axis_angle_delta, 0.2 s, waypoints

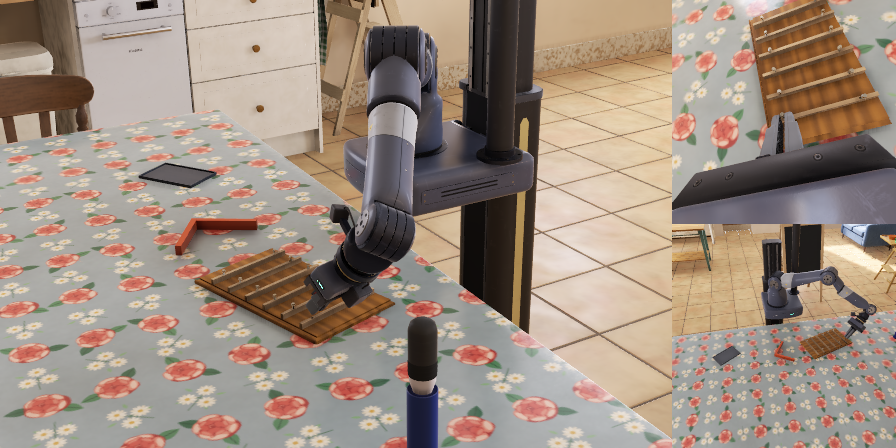R 448 400 48, 20 -63 -75, -95 -31 0, 6. Base. Camera 1001 1652 773, -39 -83 -40, -90 44 -3

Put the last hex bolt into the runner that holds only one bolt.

position: 0.0 -0.1 -0.3; gripper: 0.0
base: 0.0 0.0 0.0
